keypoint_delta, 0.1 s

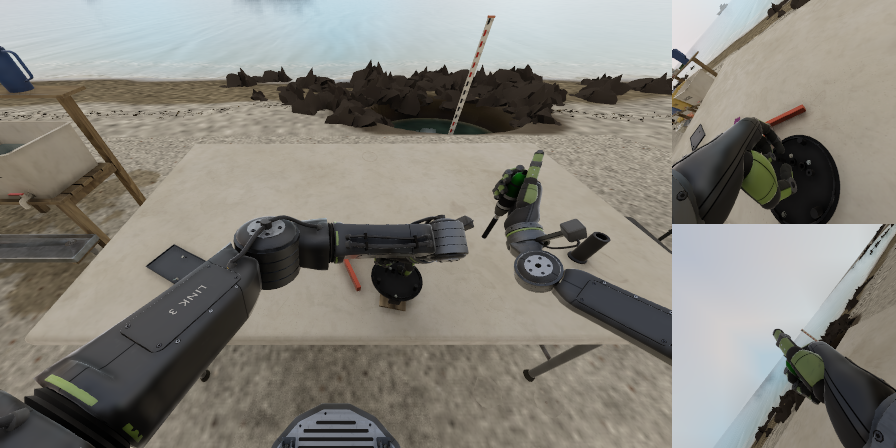R 341 289 448, -54 -20 81, 84 -22 51, 0, tips 68 94 80, 22 47 83, 6 36 71, -12 35 71, -28 43 74. L 147 514 352, 3 100 -6, 56 -7 -82, 8, tips 18 -31 106, 18 -63 108, 7 -43 74, -10 -40 66, -22 -38 60. Base. Head 0 45. Camera 591, 0 71 71, 100 0 0

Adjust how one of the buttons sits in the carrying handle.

R500499500500501500500501500t495502500i500499498m500502498r500501497l500500498 L499501500t500500499i500500500m500500500r500500500l500500500 B500500500
